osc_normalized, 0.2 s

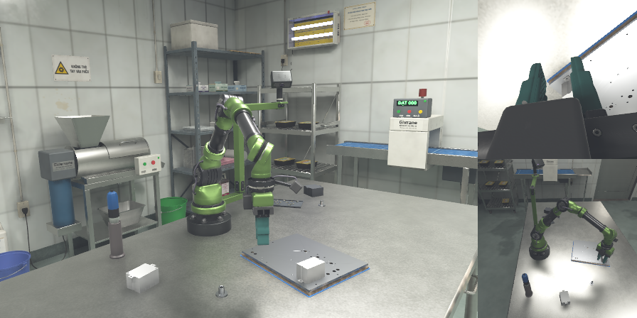R 424 -220 904, 2 -1 -100, -68 73 -2, 30. Camera 948 -901 1259, -65 74 -18, 75 66 -2

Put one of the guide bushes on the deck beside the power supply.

[-0.131, -0.167, -0.026, -0.002, 0.011, 0.415, 0.36]
